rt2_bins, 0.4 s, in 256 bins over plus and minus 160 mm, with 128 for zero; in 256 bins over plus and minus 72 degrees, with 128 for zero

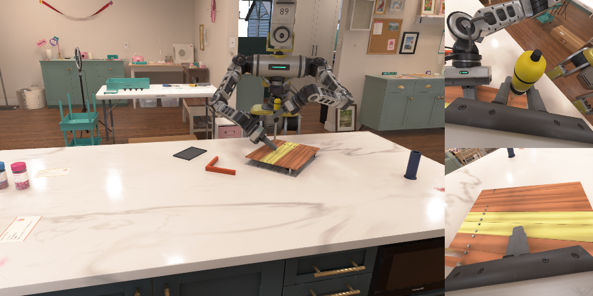R 546 -19 54, 16 80 -58, 98 -19 0, 0. L 424 -15 178, -34 -70 -63, -90 44 0, 31. Base. Camera 1980 -114 559, -94 -10 -34, -11 99 2

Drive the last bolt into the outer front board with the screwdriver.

0 128 128 128 128 128 128 254 122 116 128 128 128 128 205 128 128 128
